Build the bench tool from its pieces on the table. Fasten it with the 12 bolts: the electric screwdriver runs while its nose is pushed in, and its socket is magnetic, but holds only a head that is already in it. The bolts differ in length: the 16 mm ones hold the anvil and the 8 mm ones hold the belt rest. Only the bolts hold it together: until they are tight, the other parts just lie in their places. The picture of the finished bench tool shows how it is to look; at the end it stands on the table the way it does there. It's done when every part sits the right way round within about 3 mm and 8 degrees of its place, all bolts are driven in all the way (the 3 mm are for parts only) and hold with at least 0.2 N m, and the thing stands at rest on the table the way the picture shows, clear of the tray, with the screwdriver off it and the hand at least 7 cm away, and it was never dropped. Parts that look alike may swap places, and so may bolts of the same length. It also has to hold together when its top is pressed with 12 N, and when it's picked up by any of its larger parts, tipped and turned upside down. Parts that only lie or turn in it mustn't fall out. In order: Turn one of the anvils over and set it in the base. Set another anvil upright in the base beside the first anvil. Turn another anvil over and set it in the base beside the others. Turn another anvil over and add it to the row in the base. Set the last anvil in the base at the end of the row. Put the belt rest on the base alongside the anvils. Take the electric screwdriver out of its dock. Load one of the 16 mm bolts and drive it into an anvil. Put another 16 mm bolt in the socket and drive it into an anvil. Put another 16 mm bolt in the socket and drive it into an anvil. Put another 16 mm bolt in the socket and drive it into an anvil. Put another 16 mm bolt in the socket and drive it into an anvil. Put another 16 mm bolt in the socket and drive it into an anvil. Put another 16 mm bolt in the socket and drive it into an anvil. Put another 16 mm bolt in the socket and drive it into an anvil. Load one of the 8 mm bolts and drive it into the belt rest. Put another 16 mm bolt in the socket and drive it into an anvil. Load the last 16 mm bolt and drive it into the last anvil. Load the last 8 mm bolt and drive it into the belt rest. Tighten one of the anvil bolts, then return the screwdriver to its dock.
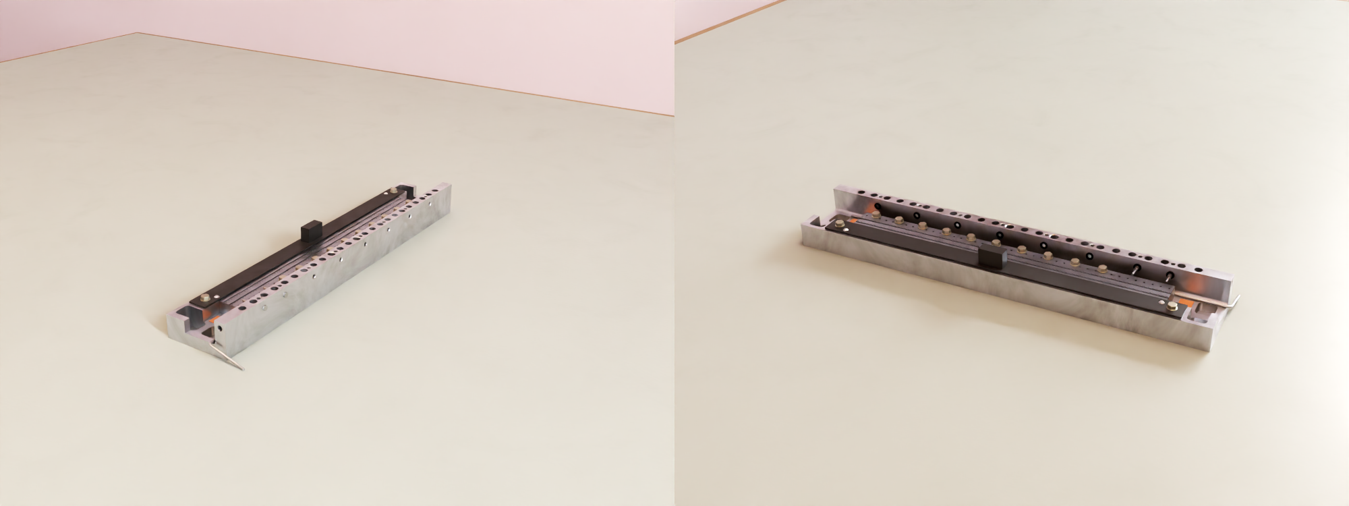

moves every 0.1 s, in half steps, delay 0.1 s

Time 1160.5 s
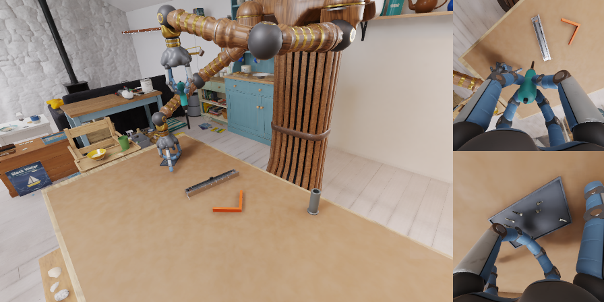C529 R402675552510600501598490515000t500493662i635500666m499508662r365500666e448572635 L446554501501600507582503443028t500523677i523498678m500475679r475499676e532508441

R504480499r497500498 Lt503472482
R502474500i503500498r497500497 Lt503472482
R502470500 Lt503472482
R502470502r493500494 Lt503472482
R504474501 Lt503472482
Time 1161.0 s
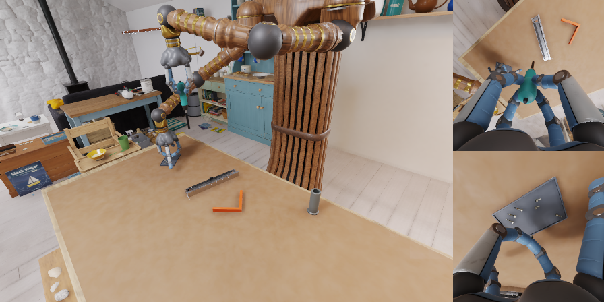C529 R402669551509600501598490515000t500493662i639500663m500508662r364500666e448570637 L446554501501600507582503443028t500523677i523498678m500475679r475499676e532508441

Ri501500500m499500500 Lt503472482
Lt503472482
R502498500 Lt503472482
Ri501500499 Lt503472482
Ri502500498 Lt503472482
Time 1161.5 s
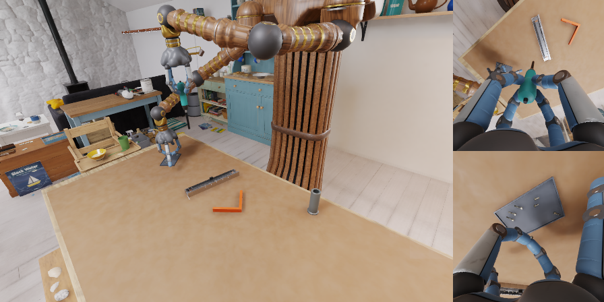C529 R402667551510600501598490515000t500493662i641500662m500508663r362500665e447569637 L446554501501600507582503443028t500523677i523498678m500475679r475499676e532508441

Ri501500499m500499500 Lt503472482
Ri499500500 Lt503472482
Lt503472482
Lt503472482
Lt503472482
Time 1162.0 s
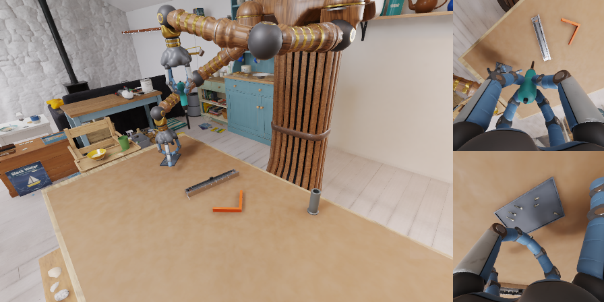C529 R402667552510600501598490515000t500493662i640500662m500508663r362500665e447569637 L446554501501600507582503443028t500523677i523498678m500475679r475499676e532508441

Rm501499499 Lt503472482
Lt503472482
Lt503472482
Lt503472482
Lt503472482
Lt503472482
Lt503472482
Lt503472482
Lt503472482
Lt503472482
Lt503472482
Lt503472482
Rm500499500 Lt503472482
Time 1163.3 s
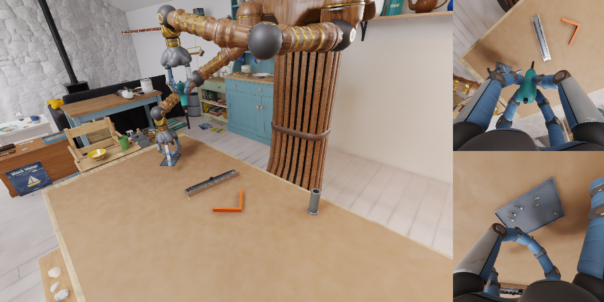C529 R402667551510600501598490515000t500493662i640500662m500508663r362500665e447569637 L446554501501600507582503443028t500523677i523498678m500475679r475499676e532508441

Lt503472482
Lt503472482
Lt503472482
R502494502t500500501m500499499 Lt503472482
R502482502 Lt503472482
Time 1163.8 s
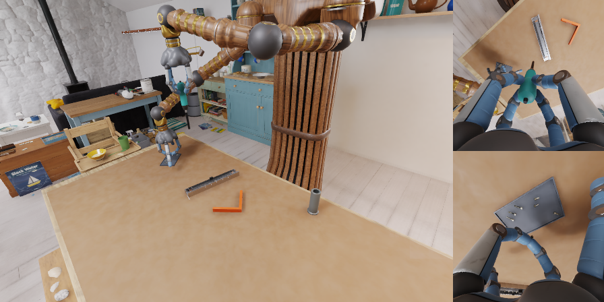C529 R402667552510600501598490515000t500493662i640500662m500508664r362500665e447569637 L446554501501600507582503443028t500523677i523498678m500475679r475499676e532508441

R504470499500502502500 Lt503472482
R504456499500510500500m500498499 Lt503472482
R507450496500522498500t500501499e493484504 Lt503472482i459500472
R510462492502542498500 Lt503472482
R517478484503558495500 Lt503472482
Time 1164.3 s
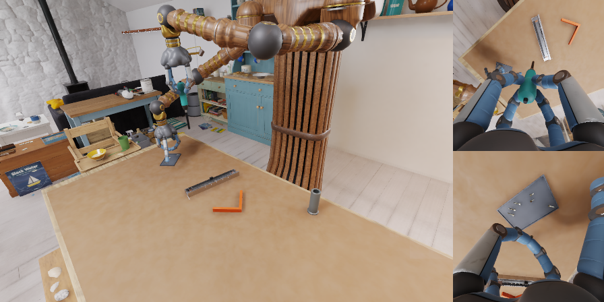C529 R403658551510600500599490502000t500493663i640500662m500508663r362500665e447566640 L446554501501600507582503443028t500523677i523499679m500475679r475499676e532508441

R521486481503564493500 Lt503472482r543499465
R519486482501564494500 Lt503472482
R521486481500564492500 Lt503472482
R521484481502564489500e510524488 Lt503472482
R521482481501562485500 Lt503473482
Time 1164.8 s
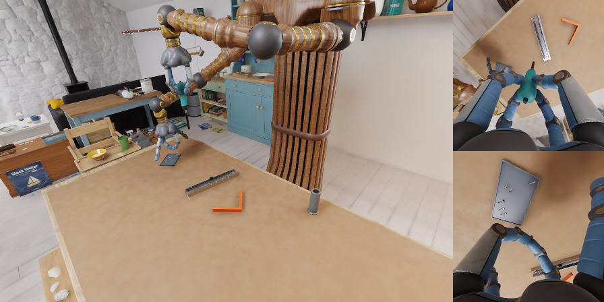C529 R408654546515599494582484444000t500493663i640500662m500508663r362500665e451573639 L446554501501600507582503443028t500523677i523499679m500475679r475499676e532508441

R520484479499562484500 Lt503473482
R520484479498562482500 Lt504472482
R522486479497560478500 Lt504472482
R522484479499560474500e516526486 Lt504473482
R522482479498558470500 Lt504473482i459499471
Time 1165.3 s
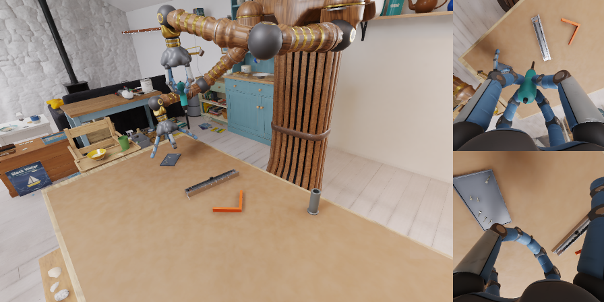C529 R413650540526595481533473409000t500493663i640500662m500508663r362500665e456581638 L446554501501600507582503443028t500523677i523499679m500475679r475499676e532508441

R524482479495554466500 Lt504473482
R526482476494552462500 Lt504473482
R526482476493550458500e521528485 Lt504473482
R526482476491546457500 Lt504473482
R524484477488542453500 Lt504473482m498545467
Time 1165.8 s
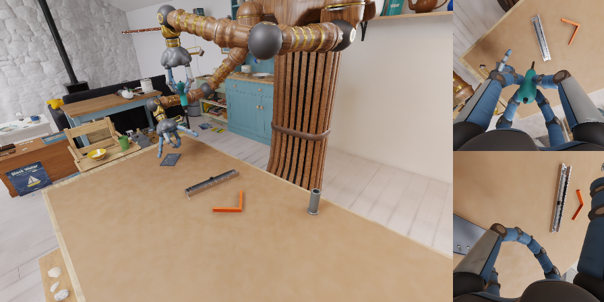C529 R420645533543581461474469409000t500493663i640500662m500508663r362500665e463589635 L446554501501600507582503443028t500523677i523499679m500475679r475499676e532508441

R526484476485536448500 Lt504473482
R526484476482530445500 Lt504473482
R527484474480526445500 Lt504473482
R527486474476522444500e519526465 Lt504473482
R527486474471516443500 Lt504473482
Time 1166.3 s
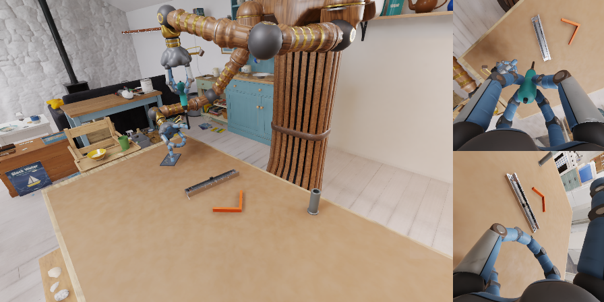C529 R426639525560547435434482427000t500493663i640500662m500508663r362500665e471599629 L446554501501600507582503443028t500523677i523499679m500475679r475499676e532508441

R528486476468512443500 Lt504473482
R531488473466508446500 Lt504473482
R535488464463506451500 Lt504473482
R543486454467506458500e519526447 Lt504473482
R550484446479504476500 Lt504473482
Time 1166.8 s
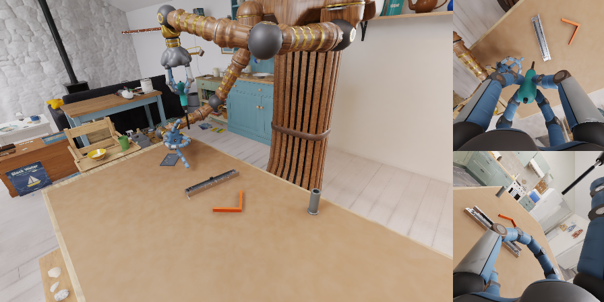C529 R434634516564492423423498436000t500493663i640500662m500508663r362500665e478607616 L446554501501600507582503443028t500523677i523499679m500475679r475499676e532508441

R550484446492502491500 Lt504473482
R547486451498500498500 Lt504473483
R538488459 Lt504473483
R528490469 Lt504473483
R518494480e497500497 Lt504473483
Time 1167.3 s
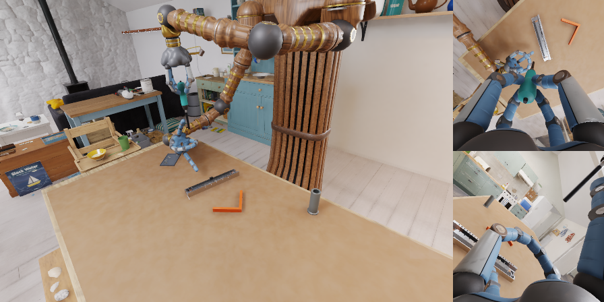C529 R445630503562482423422500437000t500493663i640500662m500508663r362500665e487613610 L446554501501600507582503443028t500523677i523499679m500475679r475499676e532508441

R510496490 Lt504473483
Lt504473483r543499466
Lt504473483
R504498501 Lt504473483
Lt504473483
Lt504473483
Lt504473483
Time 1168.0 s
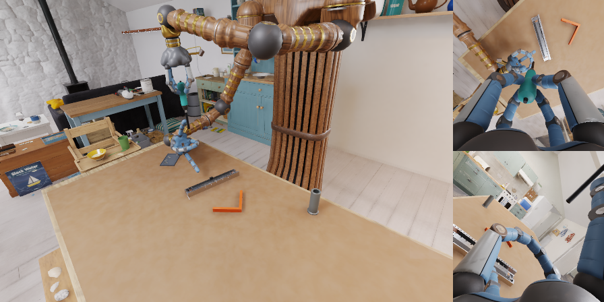C529 R447630501562482423422500437000t500493663i640500662m500508663r362500665e488613610 L446554501501600507582503443028t500523677i523499679m500475679r475499676e532508442

Lt504473483
Lt504473483
Lt504473483
Lt504473483
Lt504473483
Lt504473483
Lt504473483
Lt504473483
Lt504473483
Lt504473483
L504498499500498500500t504473483
L504506499500494500500t504473482
L504514501500488500500t504473482
L504524501500482500500t504473482e502510498
Re491496498 L504530499500476500500t504473482
L504538499500472500500t504473482
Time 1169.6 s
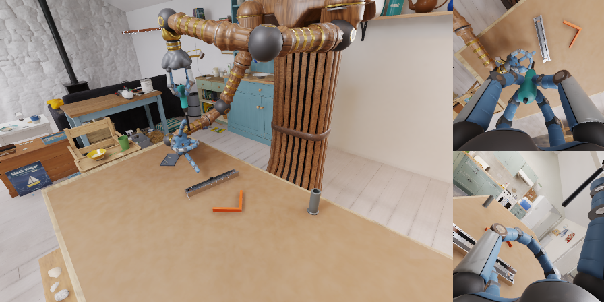C529 R447630501562482423422500437000t500493663i640500662m500508663r362500665e488613610 L446558501500600507587503450028t500523677i523499679m500475679r475499676e532509441

L504542499500472500500t504473482
L504536499500472502500t504473482
L506534499500474502500t504473482i458500470e505518495
Re491496496 L508528498500480500500t504473482
L508522500500484500500t504473482e502512498
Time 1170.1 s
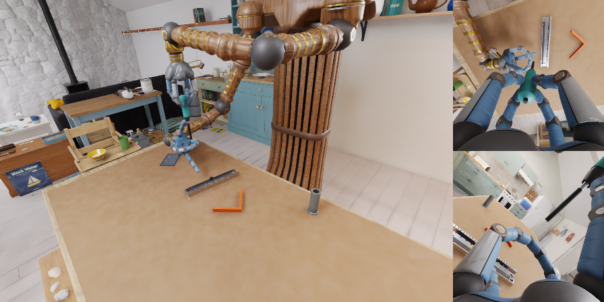C529 R447630501562482423422500437000t500493663i640500662m500508663r362500665e488612610 L446569501498600507597503475028t500523677i523499679m500475679r475499676e533516439

Rm500498499e494508499 L506518501500488500500t504473482
L502504500500490502500t504473482
L504502499t504473482
L506506501500496500500t504473482
Lt504473482
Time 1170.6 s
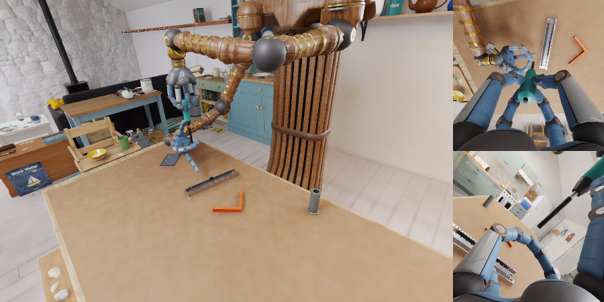C529 R447630501562482423422500437000t500493663i640500662m500507663r362500665e488613610 L446574501497600507599504485028t500523677i523499679m500475679r475499676e534517438

Lt504473482
Lt504473482
Lt504473482
Lt504473482
Lt504473482
Lt504473482
Lt504473482
Lt504473482
Lt504473482i458499470
Lt504473482
Lt504473482
Lt504473482
Lt504473482
Lt504473482r542499466
Lt504473482
Lt504473482
Lt504473482
Lt504473482i458500470
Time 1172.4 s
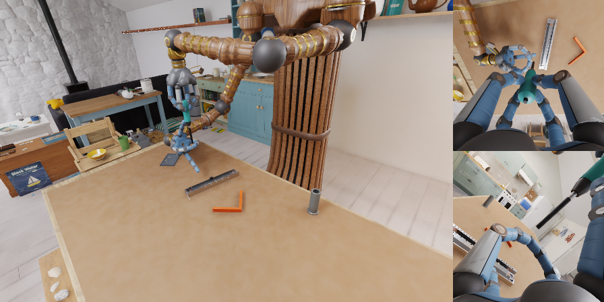C529 R447630501562482423422500437000t500493663i640500662m500507663r362500665e488613610 L446574501497600507599503486028t500523677i523498679m500475679r475500676e534518438

Lt504473482m499545467
Lt504473482
Lt504473482
Lt504473483
Lt504473483
Lt504473483
Lt504473483
Lt504473483r542499467
Lt504473483
Lt504473483
Lt504473483
Lt504473483
Lt504473483
Lt504473483
L504496499500494500500t504473483
L504496499500486500500t504473483
L504496499500488500500t504473483
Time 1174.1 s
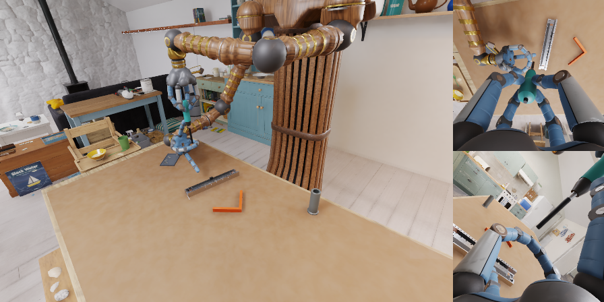C529 R447630501562482423422500437000t500493663i640500662m500507663r362500665e488613610 L446574501497600507599503488028t500523677i523499679m500475679r475500676e534518438

Lt504473483
L504496501t504473483
Lt504473483
Lt504473483r542498467
Lt504473483
Lt504473483
Lt504473483
Lt504473483
Lt504473483
Lt504473482
Lt504473482
Lt504473482
Lt504473482
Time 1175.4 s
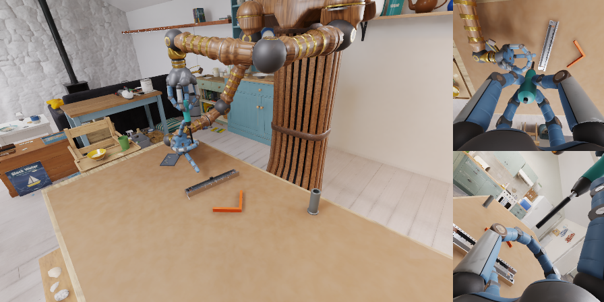C529 R447630501562482423422500437000t500493663i640500662m500507663r362500665e488613610 L446574501497600506600503493028t500523677i523499679m500475679r475499676e534518438

Lt504473482
Lt504473482m499545467
Lt504473482
Lt504473482
Lt504473482
Lt504473482
Lt504473482
Lt504473482
Lt504473482
Lt504473482
Lt504473482
Lt504473482
Lt504473482
Lt504473482
Lt504473482
Lt504473482
Lt504473482
Lt504473482
R506496499 Lt504473482
R509492496498500498500 Lt504473482
R512488491497500495500 Lt504473482
R512486489497500495500 Lt504473482
R510488492497500497500 Lt504473482
R509490494497500497500 Lt504473482
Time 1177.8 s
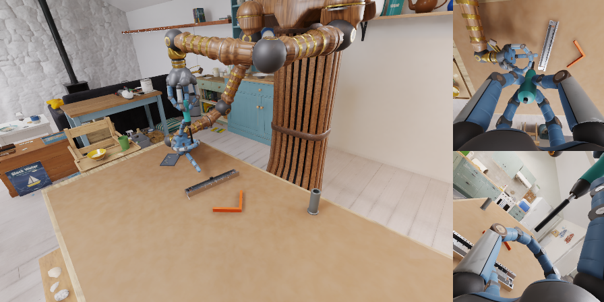C529 R448628499561479424422501437000t500493663i640500662m500507663r362500665e489614609 L447574501497600506600503493028t500523677i523499679m500475679r475499676e534518438

R507490496 Lt504473482
R506490499 Lt504473482
R504490501 Lt504473482
R505490503 Lt504473482
R502492502 Lt504473482
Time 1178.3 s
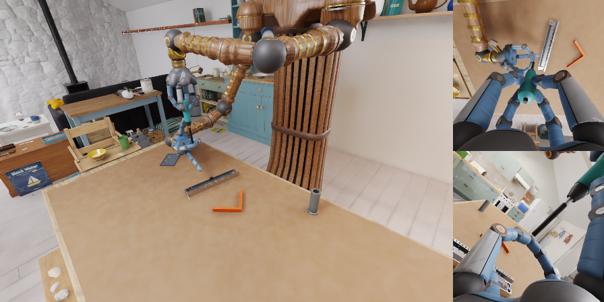C529 R449626499561478424422502437000t500493663i640500662m500507663r362500665e490615609 L446574501497600506600503493028t500523677i523499679m500475679r475499676e534518438

R502492502 Lt504473482
R502490502 Lt504473482
R504492501 Lt504473482
R504494501t500501500 Lt504473483
Lt504473482
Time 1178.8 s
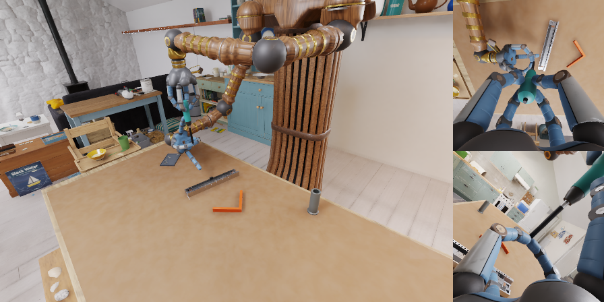C529 R449624499561478424422502437000t500493663i640500662m500508663r362500665e491615609 L447574501497600506600503493028t500523677i523499679m500475679r475499676e534518438

R504496499 Lt504473482
R504496499 Lt504473482
Lt504473482
Lt504473483m499544468
R504498501 Lt504473483
R504502501 Lt504473483
R504506499 Lt504473483m499545467
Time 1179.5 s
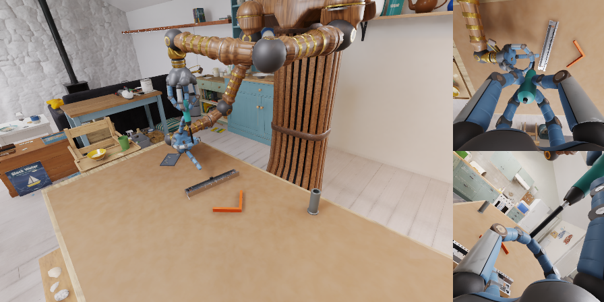C529 R449624499561477424422502437000t500493663i640500662m500508663r362500665e491615609 L447574501497600506600503493028t500523677i523499679m500475679r475499676e534518438

R504508499 Lt504473483
R504508499t500501499 Lt504473483r541499468
Lt504473483
Lt504473483
Lt504473483
